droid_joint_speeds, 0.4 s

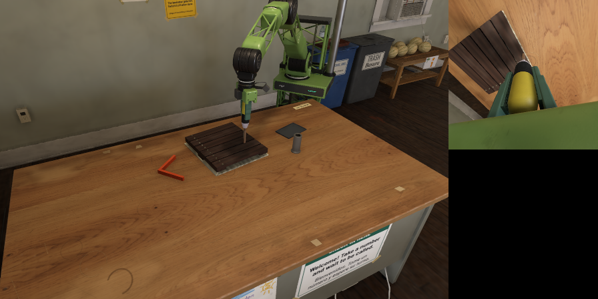R joints -2 50 58 0 72 47, 1068 38 256, 0 0 -100, 70 71 0, 33. Torso joints 569. Base. Camera 2145 478 876, -74 -37 -56, -44 90 -1

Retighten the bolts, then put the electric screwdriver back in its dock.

[-0.15, -0.28, 0.60, 0.02, -0.33, 0.65, 1.00, 0.000, 0.000, 0.000, 0.000]
